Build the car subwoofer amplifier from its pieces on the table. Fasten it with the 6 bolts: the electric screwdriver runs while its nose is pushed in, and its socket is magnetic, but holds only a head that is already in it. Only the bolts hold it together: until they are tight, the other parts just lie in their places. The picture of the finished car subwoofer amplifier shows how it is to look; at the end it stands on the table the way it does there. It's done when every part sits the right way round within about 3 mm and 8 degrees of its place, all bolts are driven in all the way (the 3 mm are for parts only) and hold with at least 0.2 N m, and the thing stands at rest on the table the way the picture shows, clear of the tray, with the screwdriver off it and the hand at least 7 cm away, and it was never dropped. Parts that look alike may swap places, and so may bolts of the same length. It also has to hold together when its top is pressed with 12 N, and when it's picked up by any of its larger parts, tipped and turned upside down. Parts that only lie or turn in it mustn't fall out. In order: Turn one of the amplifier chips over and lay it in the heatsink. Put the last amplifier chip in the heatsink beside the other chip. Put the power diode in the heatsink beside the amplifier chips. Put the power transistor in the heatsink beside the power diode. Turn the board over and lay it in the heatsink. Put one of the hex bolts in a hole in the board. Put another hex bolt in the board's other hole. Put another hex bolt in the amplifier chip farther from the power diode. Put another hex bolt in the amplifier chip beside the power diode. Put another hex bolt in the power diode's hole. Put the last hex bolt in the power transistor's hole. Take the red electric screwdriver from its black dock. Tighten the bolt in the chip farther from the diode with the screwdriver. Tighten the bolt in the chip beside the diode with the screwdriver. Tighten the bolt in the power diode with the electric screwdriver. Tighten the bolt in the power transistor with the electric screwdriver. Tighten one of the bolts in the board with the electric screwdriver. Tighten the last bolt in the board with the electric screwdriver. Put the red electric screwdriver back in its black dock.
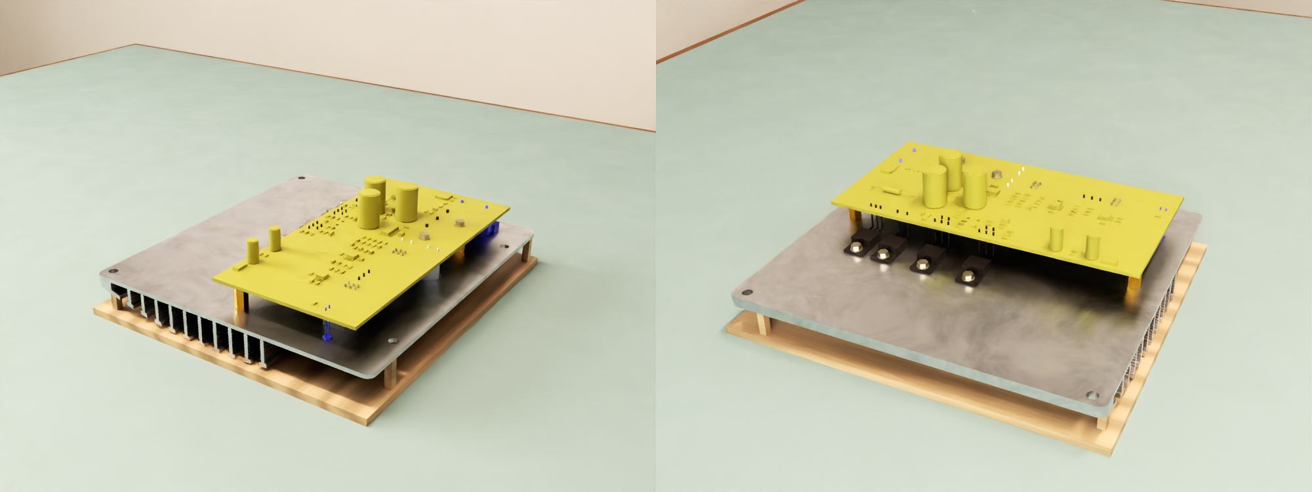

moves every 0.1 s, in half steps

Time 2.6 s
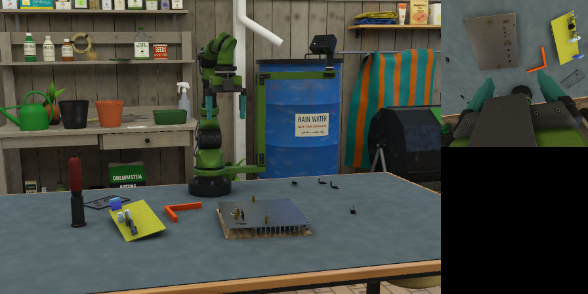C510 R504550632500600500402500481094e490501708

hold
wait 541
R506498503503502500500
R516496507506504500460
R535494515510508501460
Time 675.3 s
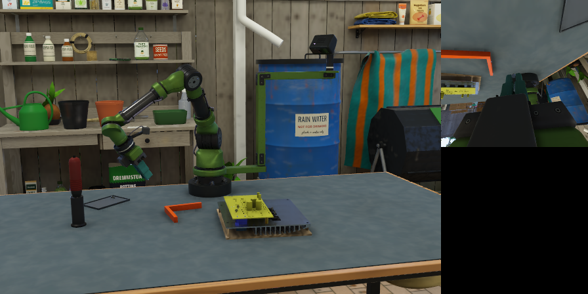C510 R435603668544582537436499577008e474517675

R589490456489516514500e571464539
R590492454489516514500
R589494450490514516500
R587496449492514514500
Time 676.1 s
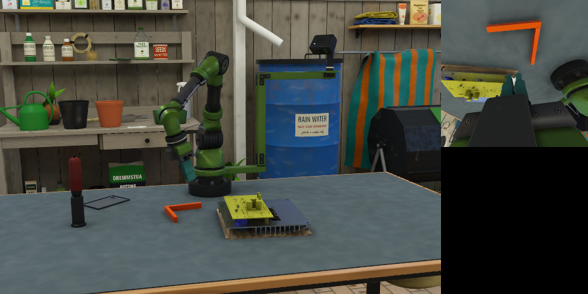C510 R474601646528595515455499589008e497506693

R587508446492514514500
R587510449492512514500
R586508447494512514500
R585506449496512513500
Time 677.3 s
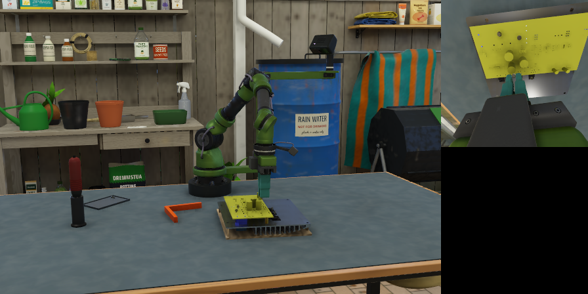C510 R534609616496600500483499598008e533524688

R558538484497510514500
R540540488499508510500
R523538491499506504500
R510530496499504501500
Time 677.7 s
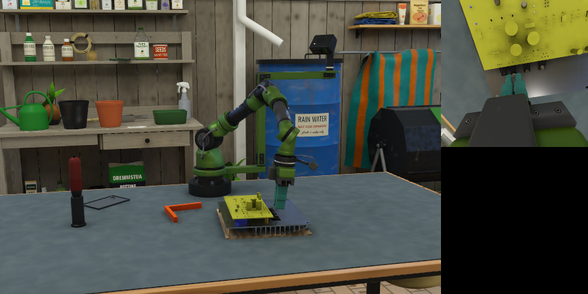C510 R543616613489599499489499599008e541534686

R503518497
R500510497
R499504499
hold
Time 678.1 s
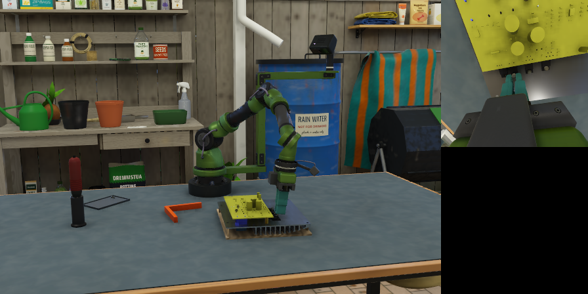C510 R544620612488599499490500599008e542535685

hold
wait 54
R499502501
hold
R499504501
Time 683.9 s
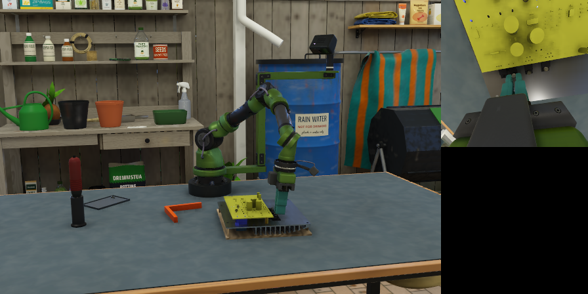C510 R543620613488599499490500599008e542535685

R499504501499500499500
R499504501
R500504500
R500504500
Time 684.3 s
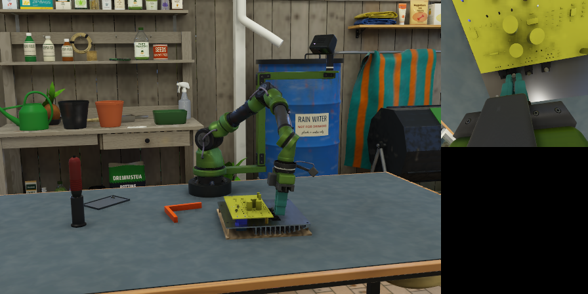C510 R543621613489599498490501599008e542535686

hold
hold
hold
hold
hold
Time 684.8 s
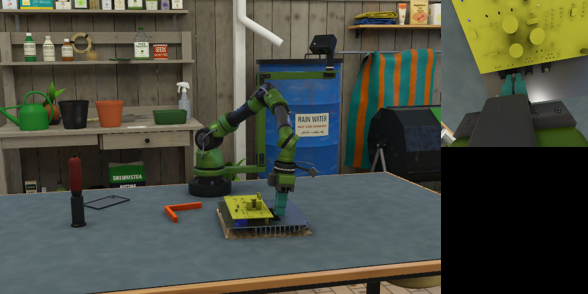C510 R543621613489599498490500599008e542535685

hold
hold
hold
hold
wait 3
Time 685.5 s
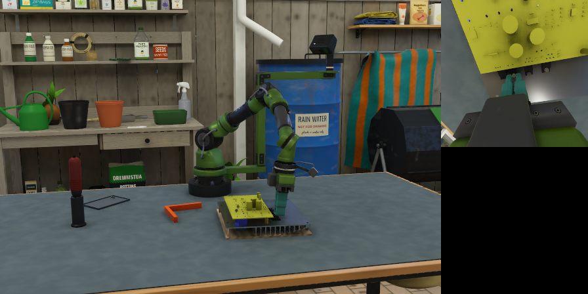C510 R543621613489599498490500599008e542535685

hold
R500500500500500503500
R500502500500500506500
R500502500500500511500
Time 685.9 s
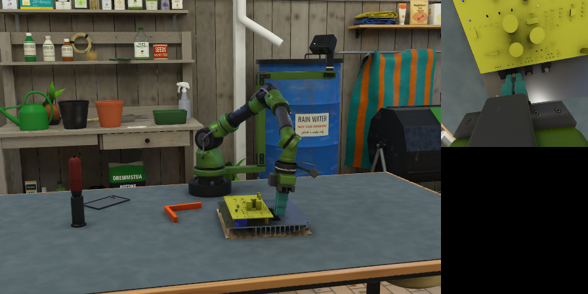C510 R543622613486599498490500599008e542536686

R501500499499500518500
R501500499497500520500
R500502500496500521500
R500502500497500523500
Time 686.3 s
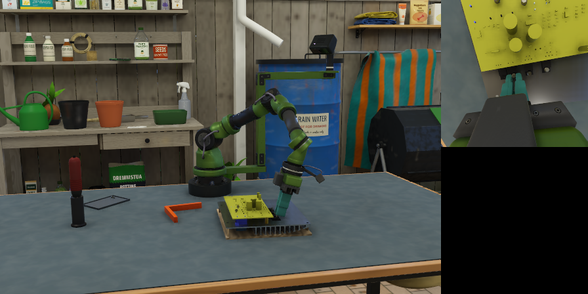C510 R544622613471595496490501599008e547541687

R500502500497500523500
R500502500497500520500
R500502500500500514500
R501500501500500508500
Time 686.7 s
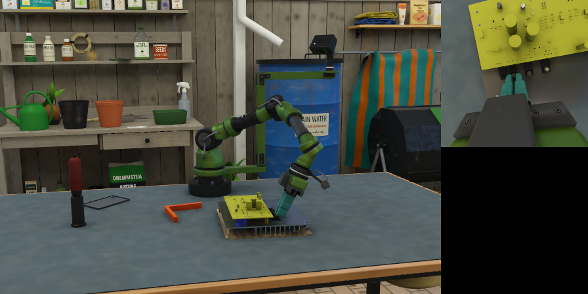C510 R544622613458591496490500599008e550546688

hold
R500500500500500500514
R499500499500500500505
R500500500
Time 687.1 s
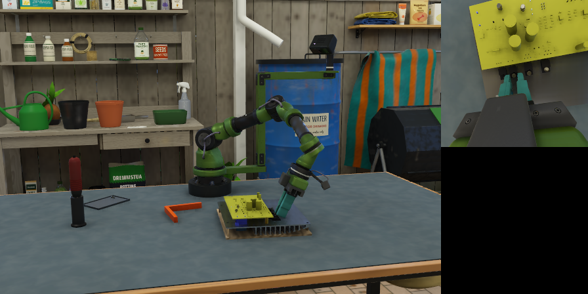C510 R544622613458590495490500599021e551547688

hold
hold
hold
hold
